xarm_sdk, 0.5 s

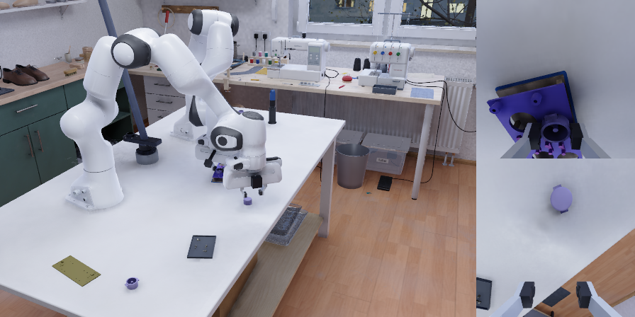R 629 -246 853, -1 -1 -100, 76 65 -1, 46. L 380 -21 798, 0 1 -100, -100 -3 0, 31. Camera 1158 -1452 1587, -40 82 -42, 90 42 -2
right.set_servo_cartesian([629.1, -246.0, 852.7, -179.5, 0.0, 130.7])
right.set_gripper_position(489)
left.set_servo_cartesian([379.8, -21.0, 797.9, -179.9, 0.4, -88.1])
left.set_gripper_position(325)

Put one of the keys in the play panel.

right.set_servo_cartesian([629.2, -245.9, 852.7, -179.5, 0.0, 130.7])
left.set_servo_cartesian([380.1, -21.2, 795.4, -180.0, 0.2, -88.2])
left.set_gripper_position(212)
